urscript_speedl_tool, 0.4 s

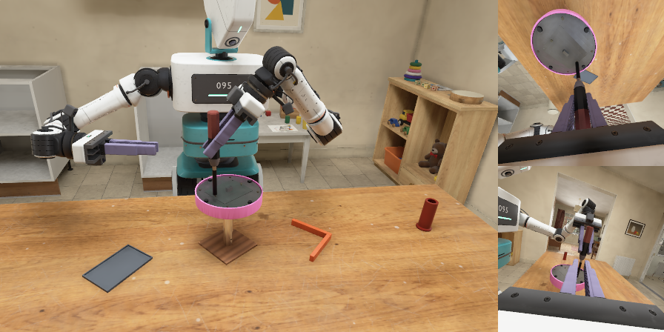R -224 347 789, 100 1 0, 0 -10 -100, 15. L -81 337 777, -60 79 -10, 16 0 -99, 27. Base. Camera 655, 2 44 90, 100 -4 0

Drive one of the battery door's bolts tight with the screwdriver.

speedl(in_tool([0.000, 0.000, 0.000, 0.00, 0.00, 0.00]), a=5) # right
rq_move(225) # right
speedl(in_tool([0.005, 0.005, -0.003, 0.00, 0.00, 0.00]), a=5) # left
rq_move(218) # left
set_base([0.000, 0.000, 0.000])
